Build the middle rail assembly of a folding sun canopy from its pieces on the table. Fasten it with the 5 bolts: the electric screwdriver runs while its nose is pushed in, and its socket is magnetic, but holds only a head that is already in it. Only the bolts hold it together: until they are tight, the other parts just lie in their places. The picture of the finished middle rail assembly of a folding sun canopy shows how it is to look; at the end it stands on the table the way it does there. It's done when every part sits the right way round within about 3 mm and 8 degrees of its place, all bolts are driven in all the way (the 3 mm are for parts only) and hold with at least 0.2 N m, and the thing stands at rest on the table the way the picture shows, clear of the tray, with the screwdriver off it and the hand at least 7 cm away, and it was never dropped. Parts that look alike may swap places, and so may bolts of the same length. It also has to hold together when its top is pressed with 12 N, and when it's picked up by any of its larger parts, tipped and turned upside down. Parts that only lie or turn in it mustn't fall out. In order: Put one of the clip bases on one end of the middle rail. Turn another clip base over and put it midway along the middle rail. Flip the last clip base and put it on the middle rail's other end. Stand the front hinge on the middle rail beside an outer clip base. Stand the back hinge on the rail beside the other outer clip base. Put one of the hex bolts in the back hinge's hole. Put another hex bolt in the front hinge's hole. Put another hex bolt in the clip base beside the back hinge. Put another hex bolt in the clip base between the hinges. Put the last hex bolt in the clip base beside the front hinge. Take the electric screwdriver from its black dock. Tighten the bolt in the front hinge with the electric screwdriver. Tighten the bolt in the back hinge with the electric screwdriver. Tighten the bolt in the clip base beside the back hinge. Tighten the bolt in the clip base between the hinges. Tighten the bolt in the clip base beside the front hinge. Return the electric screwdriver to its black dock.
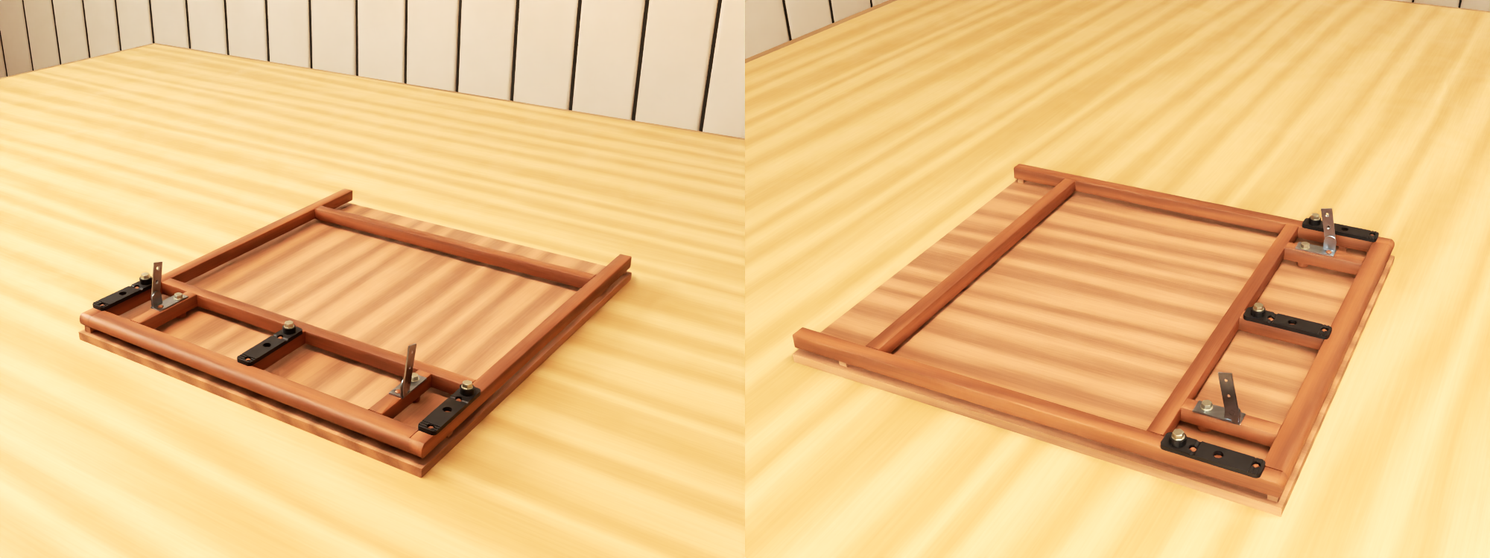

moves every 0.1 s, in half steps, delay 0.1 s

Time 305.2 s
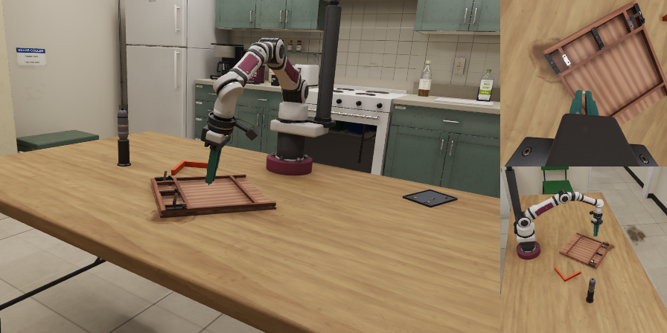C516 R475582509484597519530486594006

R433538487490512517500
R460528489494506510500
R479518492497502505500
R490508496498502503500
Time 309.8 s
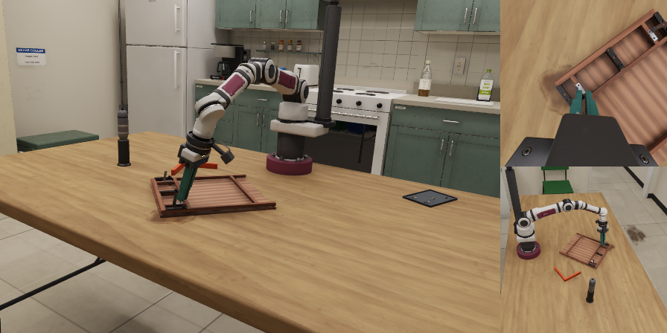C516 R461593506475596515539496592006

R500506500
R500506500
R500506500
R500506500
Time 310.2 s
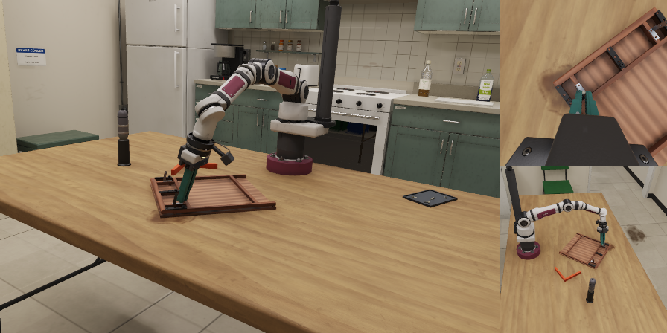C516 R461594506475596515539496592006

R500506500
R500506500
R500504500
R500504500
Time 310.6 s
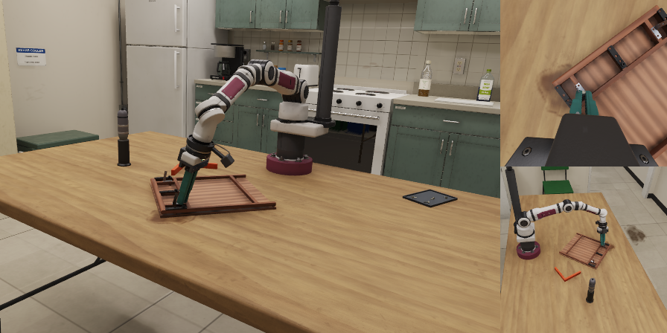C516 R461595506475596515538496592006

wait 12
R499504502
hold
hold
R497504501
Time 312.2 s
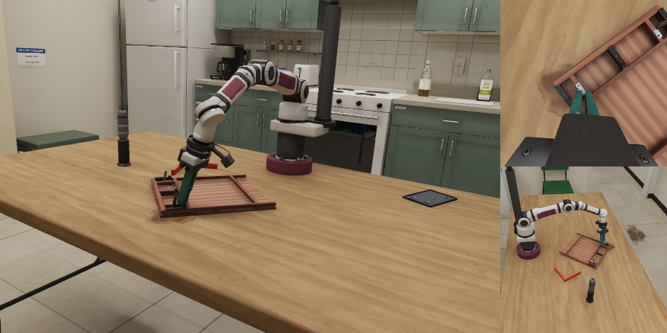C516 R461596506475596515538496592006

R498504499
R500504500
hold
hold
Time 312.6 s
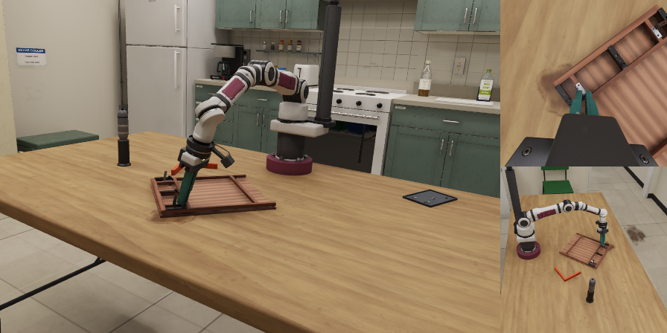C516 R461596506475596515539496592006

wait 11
R500502500
hold
R500500500500500500514
R500500500500500500508
hold
hold
hold
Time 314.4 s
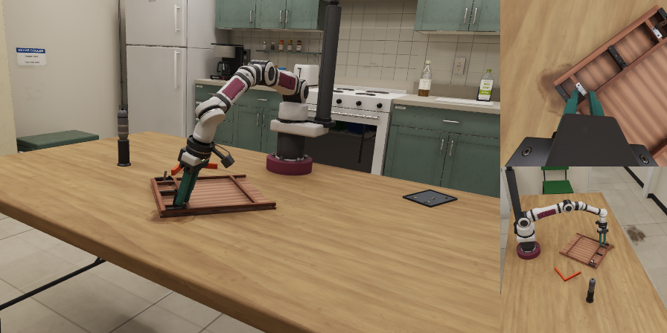C516 R461596506475596515538496592020

hold
hold
hold
R500496500
R501492498
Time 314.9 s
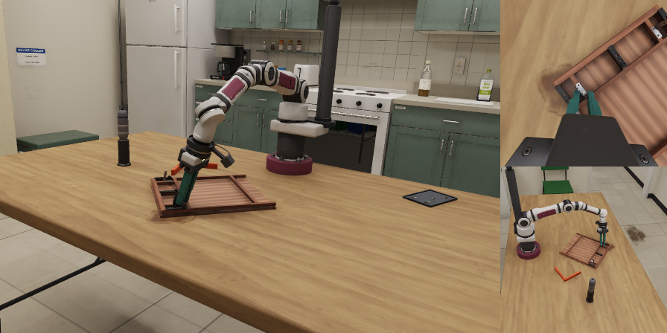C516 R461596506475596515539496592014

R503482499
R503472499
R503472499
hold
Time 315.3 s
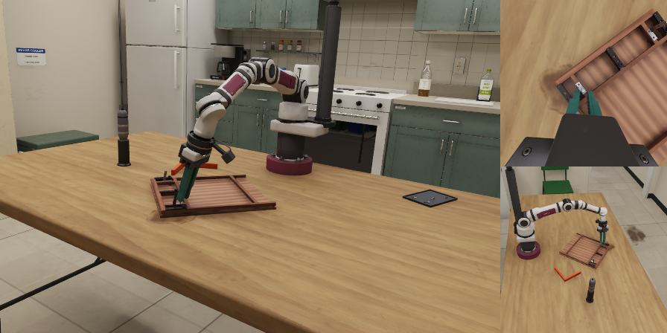C516 R461592505475596515538496592014

hold
R500500500
hold
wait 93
R502498501
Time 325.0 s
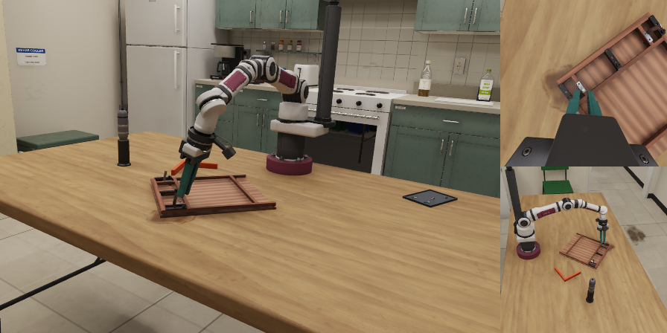C516 R462590505475596515539496592014

R507490500501500498500
R522482502500498496500
R547472508502494492500
R571468515504492490500
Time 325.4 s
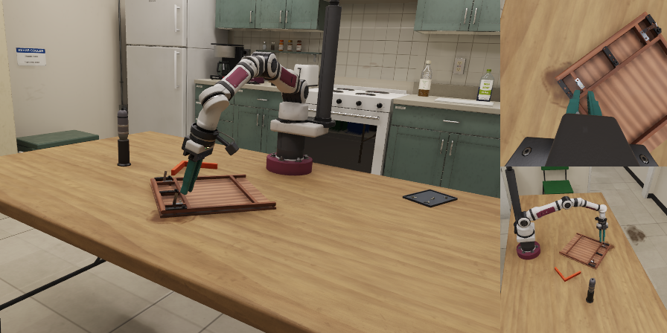C516 R465587506477596515537495593014

R590470518506490487500
R602476521505488484500
R604480522505488484500
R605482524505490484500
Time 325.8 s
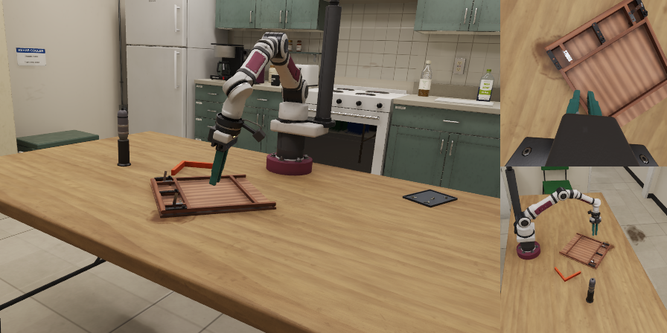C516 R484581509484597516529489595014

R608486526505488484500
R610492527503488483500
R608500526503488483500
R608504526503488483500
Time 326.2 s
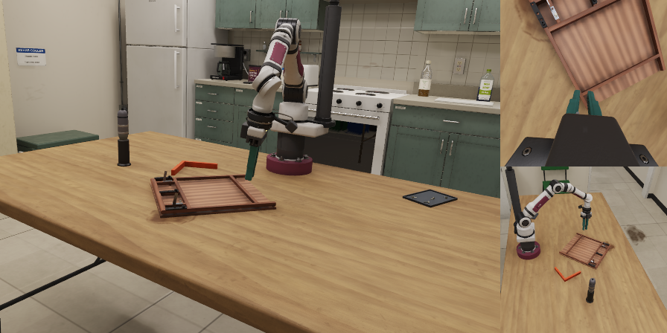C516 R506579515492598516519485597014

R608502526502488485500
R607500528500488484500
R607504528500488484500
R607506528500488484500
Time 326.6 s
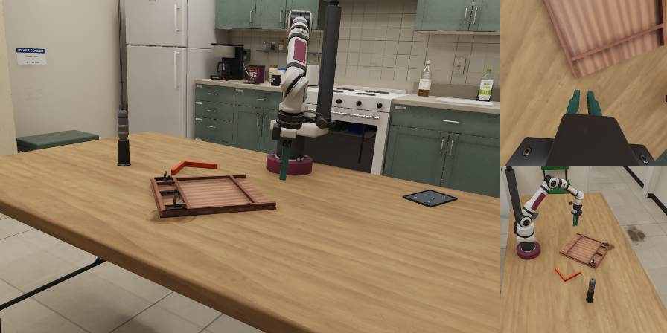C516 R529580520500599516508484598014

R607504528500488484500
R606502530500488484500
R605500532500488484500
R605498532499488486500
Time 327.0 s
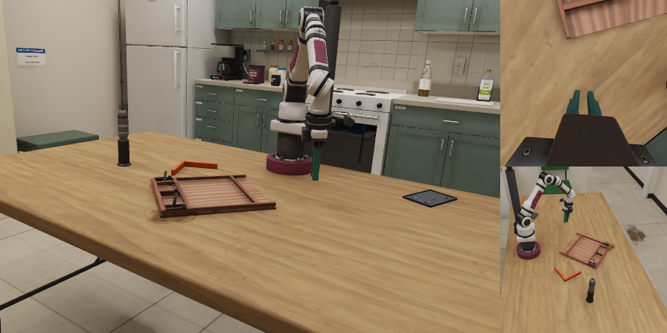C516 R551580526508598517497484599014

R604496533498488485500
R606498537498488485500
R605500539498488485500
R605502539498488485500
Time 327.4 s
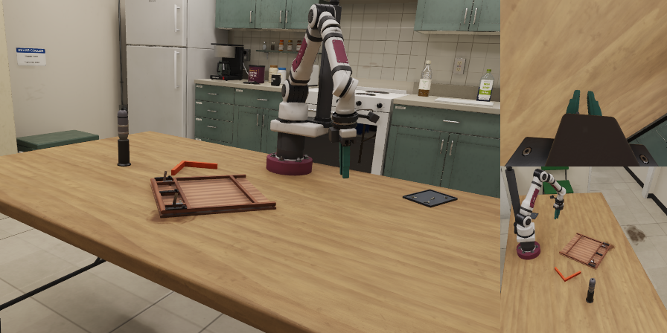C516 R573580534516597516487486598014

R605504536498488485500
R606508534498488485500
R605514532498488485500
R604518529498490485503
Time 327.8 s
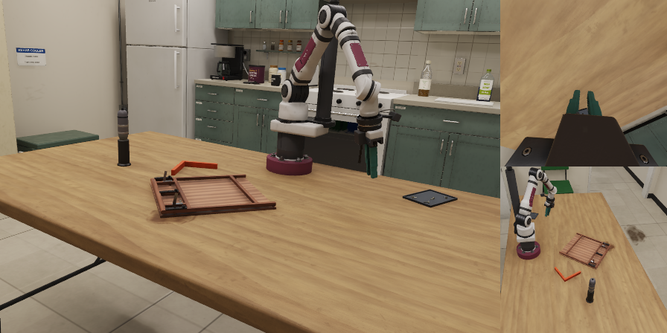C516 R595582541523596515477490597014

R603524528496490483500
R602530529495490485496
R596538531497490486500
R589542531498490487500
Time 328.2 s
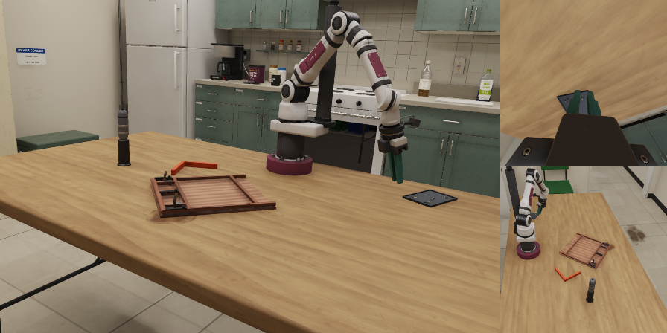C516 R617588547530594515469495595013

R573542526497492489500
R555538517496494491500
R531528510
R514518504
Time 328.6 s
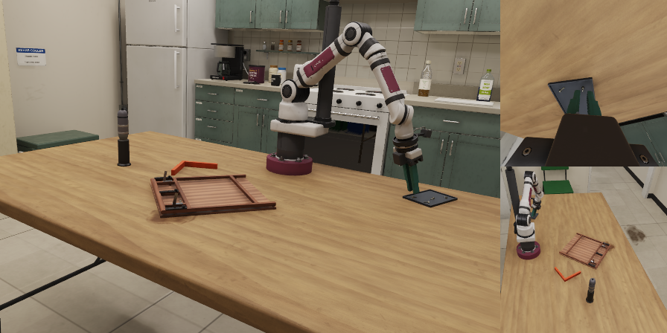C516 R630597552535592515463498593013

hold
R502502501
hold
hold
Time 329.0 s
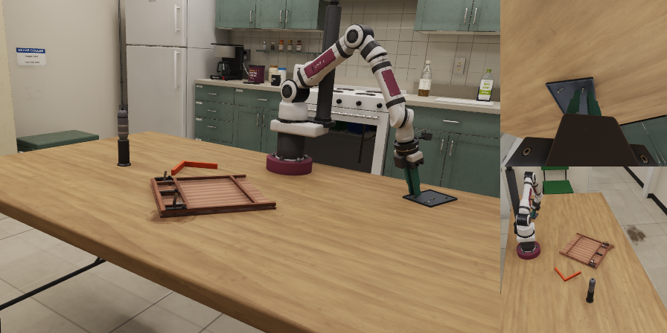C516 R631598553536592515463499593013

hold
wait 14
R500502500500498500500
R501504498
R499506497
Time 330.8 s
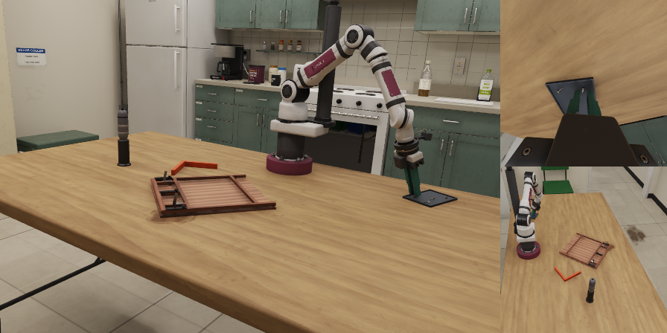C516 R631599552536592515462499593013

R498506499
R500506500
R500506500
R500506500
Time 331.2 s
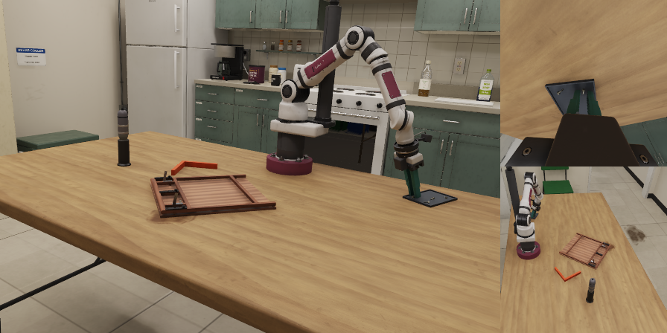C516 R631600552536592516462499593013

R500506500
R500504500500498500497
R500504500500498500507
R500504500500500500490
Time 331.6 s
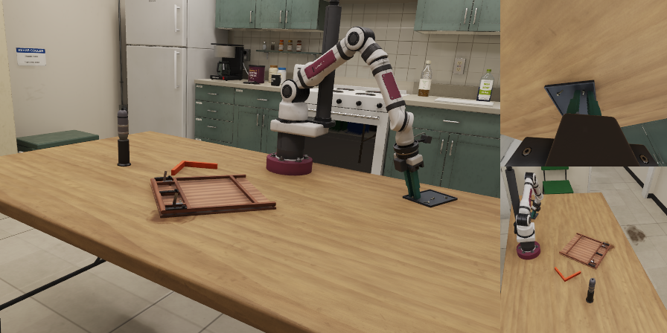C516 R631601552536592516462499592011

R500504500500500500490
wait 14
R500502500
R504496500500498500500
R510488499500496500500
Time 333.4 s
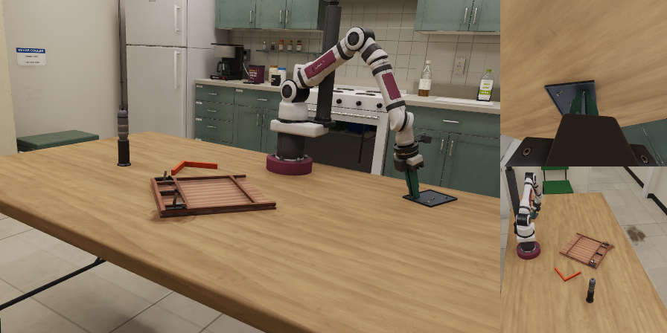C516 R631601552536592516462499592006

R509488501
hold
R500500500
hold
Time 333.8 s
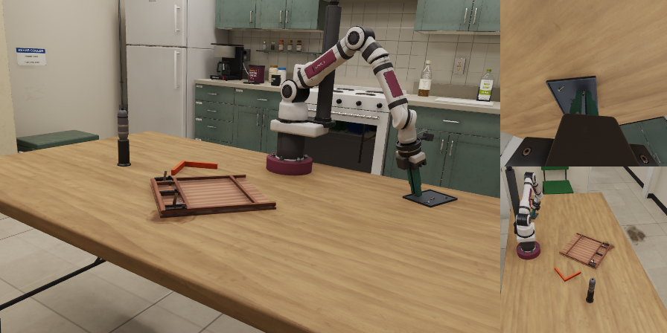C516 R633599552535592517460499592006

hold
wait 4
R500506500
R500512500
R500510500
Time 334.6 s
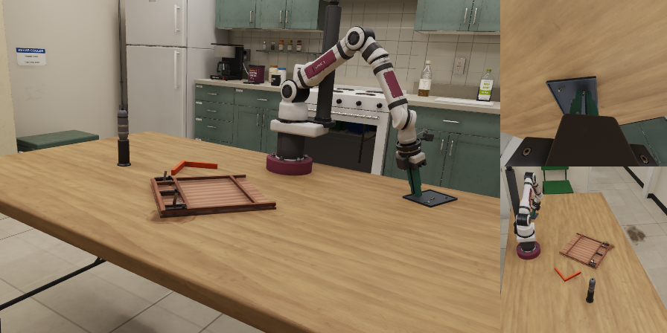C516 R633599552535592517460499592006

R500504500498498499514
R500502500500498500507
R502502501500500500500
hold
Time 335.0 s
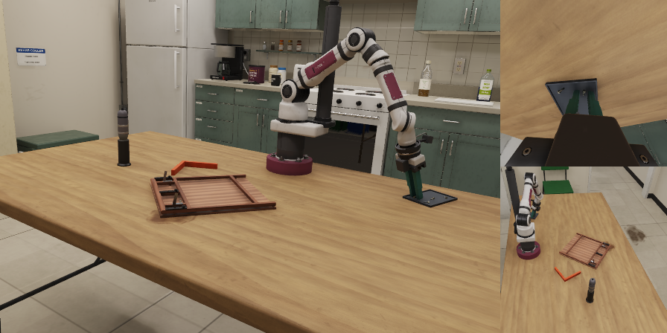C516 R633601552536592516459499591020

hold
R500502500
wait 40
R500500500
R500496500501500498500
R502488501504500493500
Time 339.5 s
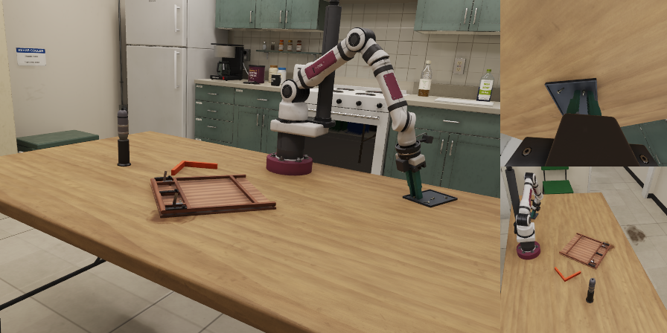C516 R633601552536592516460499591013

R501482498509500485500
R499482497514500473505
R498484499519500462500
R497486498522500453500
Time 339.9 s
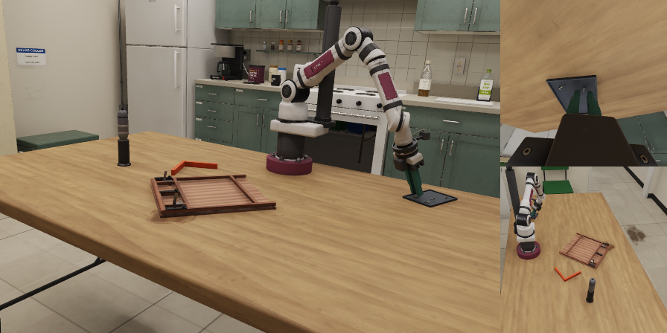C516 R632598552546586522459498591013

R497490498522502445500
R497496498517504445500
R496504500511506455500
R497508501508506467500
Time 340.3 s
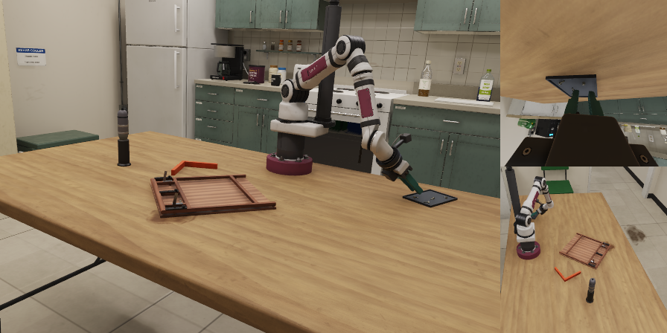C516 R631596552574559533460499592018

R497510501504502482500
R497510501502500492503
hold
hold
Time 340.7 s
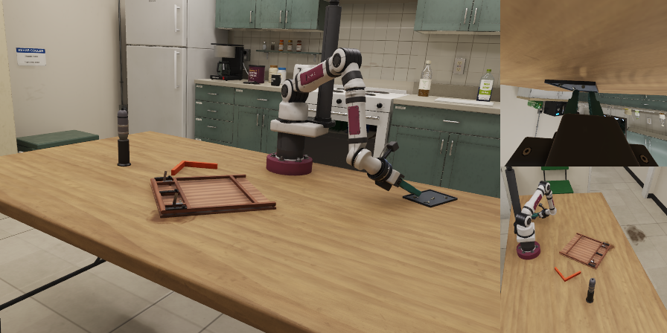C516 R631599552583545533463502593018

R500500500500500500496
hold
hold
hold
